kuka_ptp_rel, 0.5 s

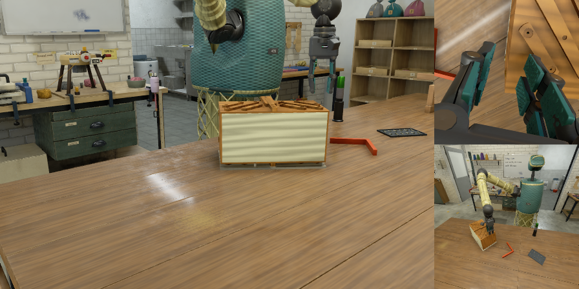R joints 133 39 31 100 -62 -60 -100, 772 -322 221, 3 -3 -100, -68 -73 0, 38. Torso joints 622. Base. Camera 1552 -1231 387, -79 54 -29, 56 83 -1

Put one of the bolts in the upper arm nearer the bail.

PTP_REL {A1 0.65, A2 -10.28, A3 -2.93, A4 1.41, A5 4.86, A6 4.50, A7 34.57}
GRIP(42.9)
